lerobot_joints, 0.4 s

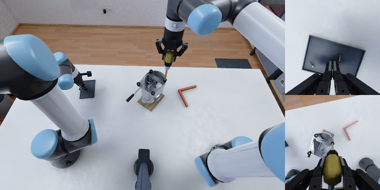R joints 25 -3 90 86 90 35, 422 -101 368, -2 -1 -100, -18 -98 1, 34. L joints -23 7 138 144 81 -89, 474 411 30, 6 -14 -99, -91 -41 0, 2. Camera -91 2 850, 53 2 -85, 3 -100 0
{"right_j1.pos": 25.1, "right_j2.pos": -3.4, "right_j3.pos": 90.1, "right_j4.pos": 85.9, "right_j5.pos": 89.6, "right_j6.pos": 35.3, "right_grip.pos": 39, "left_j1.pos": -23.1, "left_j2.pos": 6.6, "left_j3.pos": 137.6, "left_j4.pos": 144.5, "left_j5.pos": 81.0, "left_j6.pos": -89.2, "left_grip.pos": 2}

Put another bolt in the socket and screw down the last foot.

{"right_j1.pos": 24.8, "right_j2.pos": -3.4, "right_j3.pos": 90.1, "right_j4.pos": 86.1, "right_j5.pos": 89.7, "right_j6.pos": 35.0, "right_grip.pos": 29, "left_j1.pos": -23.1, "left_j2.pos": 6.6, "left_j3.pos": 137.7, "left_j4.pos": 144.5, "left_j5.pos": 81.0, "left_j6.pos": -89.2, "left_grip.pos": 0}
